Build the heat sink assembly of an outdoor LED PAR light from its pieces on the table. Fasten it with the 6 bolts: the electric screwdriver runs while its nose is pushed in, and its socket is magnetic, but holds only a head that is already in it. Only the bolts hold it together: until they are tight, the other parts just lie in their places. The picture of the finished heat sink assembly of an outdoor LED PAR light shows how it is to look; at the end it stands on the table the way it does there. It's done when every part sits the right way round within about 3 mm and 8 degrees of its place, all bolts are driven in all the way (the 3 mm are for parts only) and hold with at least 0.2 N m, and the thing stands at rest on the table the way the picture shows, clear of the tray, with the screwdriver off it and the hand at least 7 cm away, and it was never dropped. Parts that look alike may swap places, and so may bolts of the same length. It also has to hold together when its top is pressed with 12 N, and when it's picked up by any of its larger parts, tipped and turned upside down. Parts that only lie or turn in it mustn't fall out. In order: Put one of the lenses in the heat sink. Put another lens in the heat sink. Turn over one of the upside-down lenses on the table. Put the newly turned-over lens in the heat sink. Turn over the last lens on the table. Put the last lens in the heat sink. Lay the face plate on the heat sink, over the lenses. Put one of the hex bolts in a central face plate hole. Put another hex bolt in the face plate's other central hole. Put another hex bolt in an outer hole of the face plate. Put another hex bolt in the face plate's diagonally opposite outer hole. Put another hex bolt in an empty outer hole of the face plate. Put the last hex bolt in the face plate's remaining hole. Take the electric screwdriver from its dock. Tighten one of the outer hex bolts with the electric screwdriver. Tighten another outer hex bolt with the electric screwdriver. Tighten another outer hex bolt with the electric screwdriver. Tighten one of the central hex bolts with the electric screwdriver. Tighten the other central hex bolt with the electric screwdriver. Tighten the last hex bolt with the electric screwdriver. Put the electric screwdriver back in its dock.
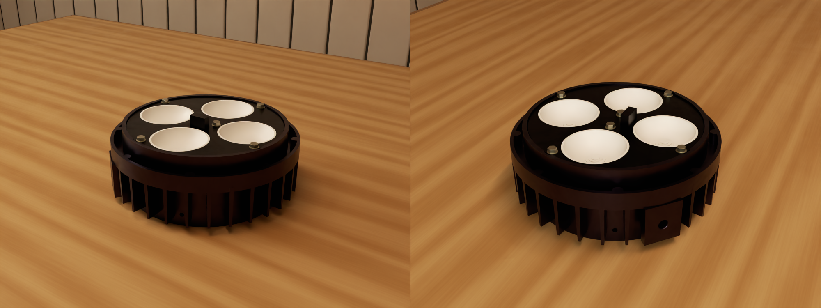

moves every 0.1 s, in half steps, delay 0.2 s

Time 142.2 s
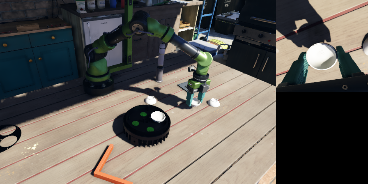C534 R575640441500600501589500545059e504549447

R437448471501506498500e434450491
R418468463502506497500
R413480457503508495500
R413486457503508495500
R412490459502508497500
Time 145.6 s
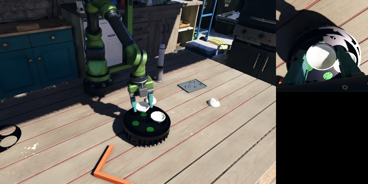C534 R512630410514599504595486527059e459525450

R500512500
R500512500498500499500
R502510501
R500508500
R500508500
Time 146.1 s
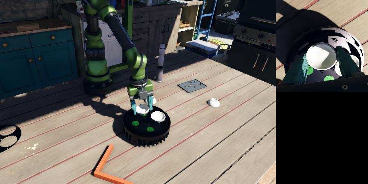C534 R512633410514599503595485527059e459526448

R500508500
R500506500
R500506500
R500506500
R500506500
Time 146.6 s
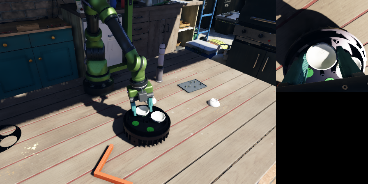C534 R512635410514599503595486527059e459527447

R500500500
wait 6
R502500501
R503500502
R506500502
hold
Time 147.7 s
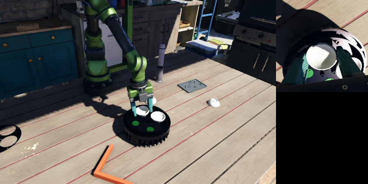C534 R512635410514599503595486527059e460527447

R502500501499500504500
R503500502498500506500
R504500501498500511500
R504502501497500512500
R503502502497500512500
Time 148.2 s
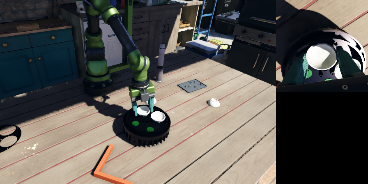C534 R513635411509600502596491527059e462527447

R502504501498500511500
hold
R498502499
R498502499500500500500
hold
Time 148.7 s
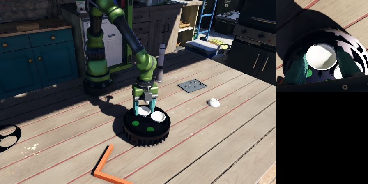C534 R513635411501600500596499527059e465528447

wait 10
R500502500500500500514
R500502500500500500506
hold
hold
hold
hold
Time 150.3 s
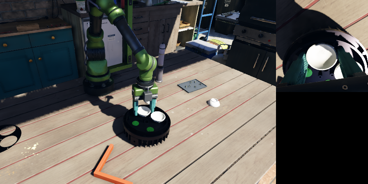C534 R513635411501600500596499527065e465528446

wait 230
R500494500
R500480500
R501466503502498501515
R504462512508494506500
R507468525515492510500
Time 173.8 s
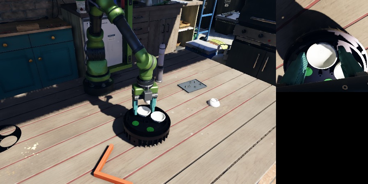C534 R513632411501600500596499527065e464527449

R511480537523488513500
R511488544528486516500
R510494546529486518500
R512496547529486518500
R512496547529484518500
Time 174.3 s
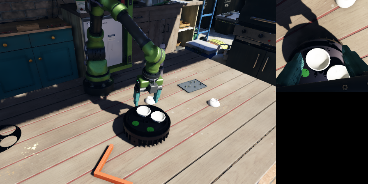C534 R515626420488598518593504537080e468529445

R512498547529484518500
R514498546529486518500
R515498545529486518500
R514498543529484518500
R512498542529484518500
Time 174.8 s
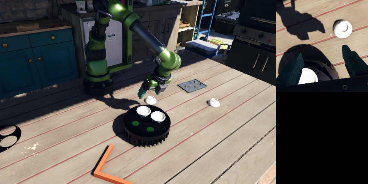C534 R519625432468585541585507552080e478537437

R512498542529486518500
R512502542529486518500
R512506542529486518500
R510508538528486516500
R509516533524488514500
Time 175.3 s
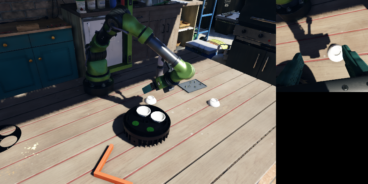C534 R523625445446562557574504567080e490549431

R508526527518490512500e532550485
R504536519512494508500
R503542514508496503500
R502536504
R500526500
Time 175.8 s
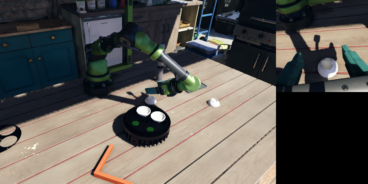C534 R524632452436547560568500573080e498562428

R500512500
hold
hold
hold
hold
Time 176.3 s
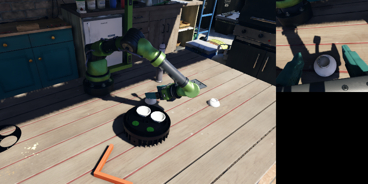C534 R524636452436547561568499573080e499564428

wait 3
R500502500500500500494
R496508502
R494518505
R491528506500500500504
R490534508
R493532507
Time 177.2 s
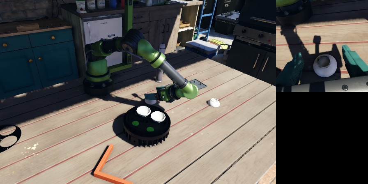C534 R523640453436547561568499573074e499565427

R497528505
R498516503
R499506502
hold
hold
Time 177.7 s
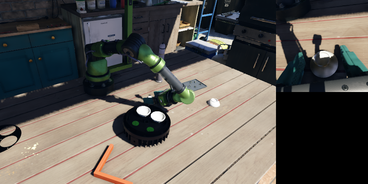C534 R522645454436547561568499573074e500568426

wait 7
R501504498
R501506498
R500506500
R500506500
R500506500
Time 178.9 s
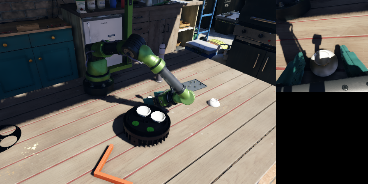C534 R522646454436547561568499573074e501569426

R501506498
R501508498
R501508498500500500500
R500500500
hold
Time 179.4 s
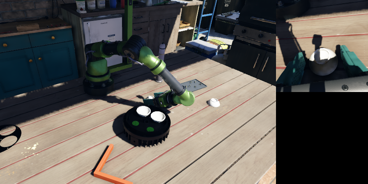C534 R522647454435546561568500573074e501570426

hold
hold
hold
hold
R500500500500500500495
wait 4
R500500500500500500495
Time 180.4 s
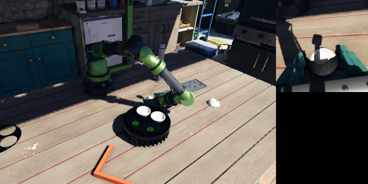C534 R522647454435547561568500573070e501570426

hold
R500500500500500500495
hold
R500500500500500500495
hold
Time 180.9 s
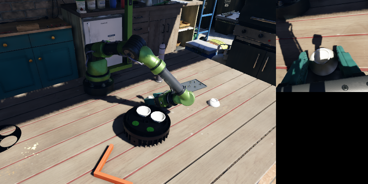C534 R522647454435547561568500573060e501570426

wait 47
R500498500
R500490500498500499500
R501480498495502497500
R503484495487504494500
R505494496481506492500
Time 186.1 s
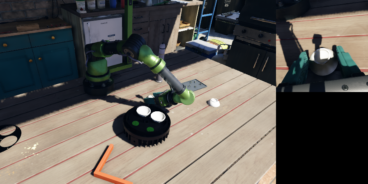C534 R522645454436549560569500573059e500567426

R503500495476506489500
R503502492471508485500
R504502491468508483500
R504504491468508483500
R504504491467508485500
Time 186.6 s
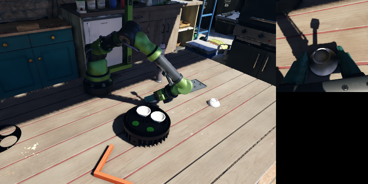C534 R523645452447569549574509567059e495555430

R504504491467508485500
R504504491468508483500
R503504488468508483500
R503502488468508483500
R506502487465508483500
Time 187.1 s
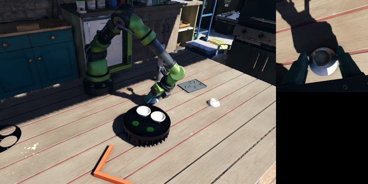C534 R524646450463588528581516557059e489542439

R506502487465508483500e485468533
R505502486468508483500
R503502488468510483500
R505500489467510485500
R505500489467508485500
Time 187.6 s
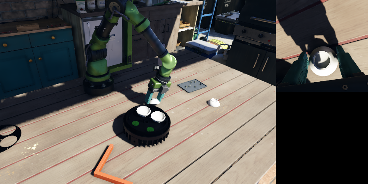C534 R526647446481598498589518543059e485533449

R503500488468508483500
R505498486468508483500
R505498486467508485500
R503498488467508485500
R503496488468510483500
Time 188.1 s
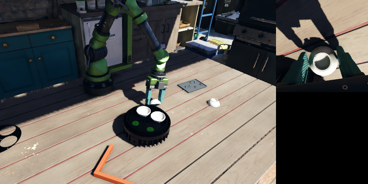C534 R527647442495595468594516531059e485529461

R502496489468510483500
R501496488467510485500
R501496488467510485500
R502496489470508484500
R501496491473506486500
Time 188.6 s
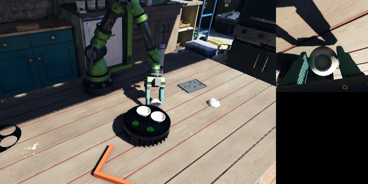C534 R527646439504582443598509520059e490529471

R503494492476506486500
R502496494481506489500
R502496494483506493500
R501498496487504494500
R498498499493502495500
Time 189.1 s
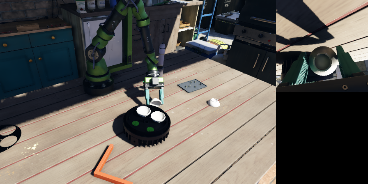C534 R528645437508567427599502513059e497533476

R500498500497500498500
hold
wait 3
R500502500
R500506500
R500508500
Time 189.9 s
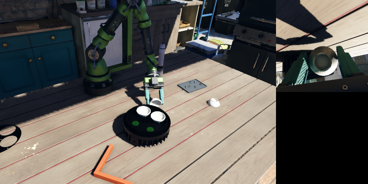C534 R528644437509565424599500512059e498534477

R500506500
R498506499
R498508499
R500508500
R500500500
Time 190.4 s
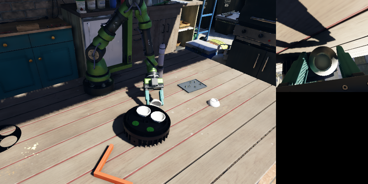C534 R528646437510564424599500512059e500535477

hold
hold
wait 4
R500500500500500500517
hold
hold
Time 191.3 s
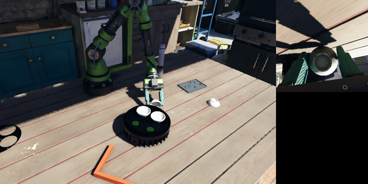C534 R528646437510565424599500512059e499535477

hold
hold
hold
hold
hold
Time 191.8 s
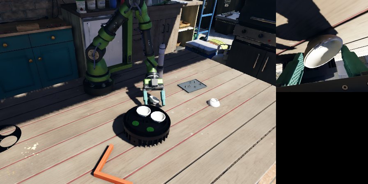C534 R528646437510565424599500512076e500535477

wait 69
R500496500
R502482501
R502468501503502502500
R499464502511502502500
R497466505520504502500
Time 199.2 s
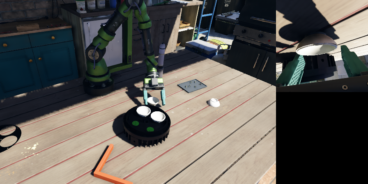C534 R528642437509565425599500512076e496532477

R495478507529506503500
R497490508534506504500
R498496511535504502500
R499496509535504502500
R499498509537506503500
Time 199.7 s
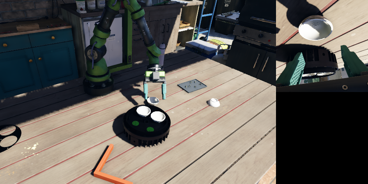C534 R527637439504583445600500507076e481525473

R498502511538506502500
R497502512538506502500
R498502511538506502500
R498502511536506500500
R497500512536506500500
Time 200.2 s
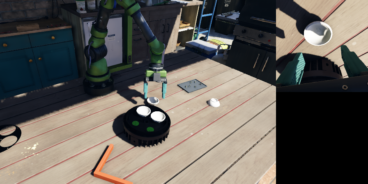C534 R527637441500597474600500502076e476524467

R497500512536504500500
R499500512534504499500
R502500508530504499500
R500500507526504498500
R499500504520504499500
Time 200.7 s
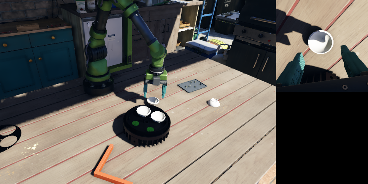C534 R526637445500600507600500497076e474525459

R499500504517502500500
R499498504513502499500
R499500502508502498500
R499500502504500501500
hold
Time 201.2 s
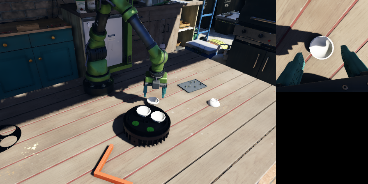C534 R526636446502597524600500494076e474527454

hold
hold
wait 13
R500500500498504499500
R500500500493510500500
R502502501489518502500
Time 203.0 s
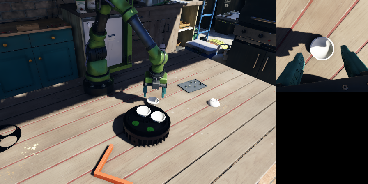C534 R526637446502597524600500493076e474527454

R501502503486524503500
R501502503483528503500
R501504503483530503500
R501510503484530506500
R498518503484530506500
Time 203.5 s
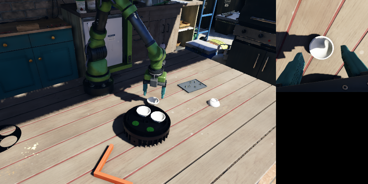C534 R527638446503600508595500468076e474525460

R498528503488524504500
R499538504493512503500
R499538502498504503500
R500530500499502502500
R500518500
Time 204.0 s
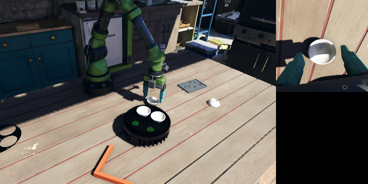C534 R526646447500600501589501455076e480527461

hold
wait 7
R500500500500500500493
hold
hold
R500500500500500500504
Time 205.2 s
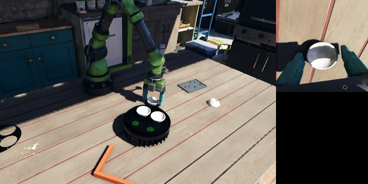C534 R526648447500600500589500454076e482528460

R500500500500500500493
hold
hold
hold
R500500500500500500493
hold
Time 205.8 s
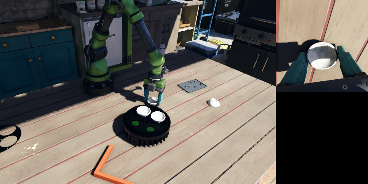C534 R526648447500600500589500454062e482528460

hold
hold
R500500500500500500493
R500500500500500500504
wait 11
R501498498
R501484498
R501468498
R498450499500502500500
R498436496500506500500
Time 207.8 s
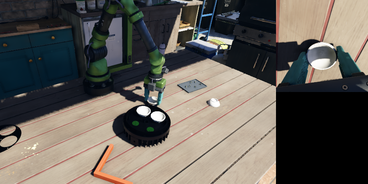C534 R526645447500600500589500454059e480526462

R497434486500516500500
R497442476500528500500
R499458470499534497500
R498472467498536499500
R497482466498536499500
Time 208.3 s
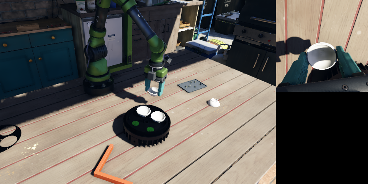C534 R526629443501600500581499441059e470522468

R495488468498536499500
R497490469498536499500
R499492470498536499500
R499492470498536499500
R499494470496536499500
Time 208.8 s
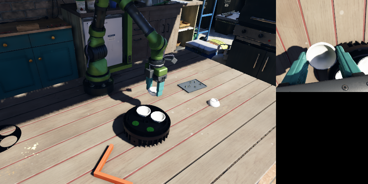C534 R525625433502600498552498415059e470522467

R499496470496534499500
R498496467498534499500
R497496469498536499500
R497498469497536501500
R497498469497536501500
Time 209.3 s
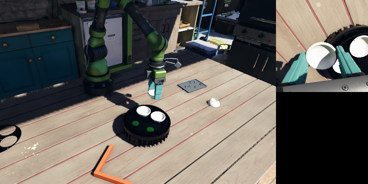C534 R525623425501600495520495402059e471523465

R497498469498536499500
R497498469498534499500
R495498468497534501500
R497498469497536501500
R497498469497536501500
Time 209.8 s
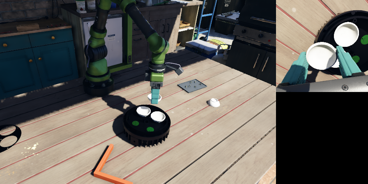C534 R524623417499600494489494401059e474524462

R497500469497536501500
R496502471497536501500
R496500471499534502500e508508481
R497500469499534502500
R497502469497536501500
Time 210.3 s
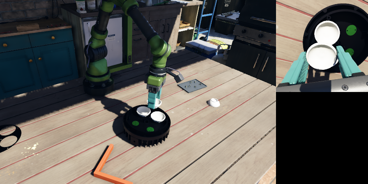C534 R523623407495600492453491412059e477526459

R497502469497536501500
R497500469499536502500
R496502471499536502500
R496502471499536502500
R496504471499534502500
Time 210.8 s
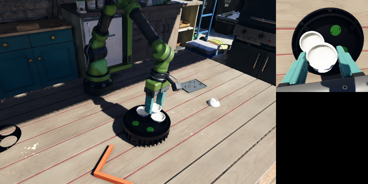C534 R522623398492599493426489434059e481529454

R496504473499534502500
R498504474499532502500e532516500
R499504477499528502500e542520509
R499504480499524502500e540520508
R497508483499520502500e534518504
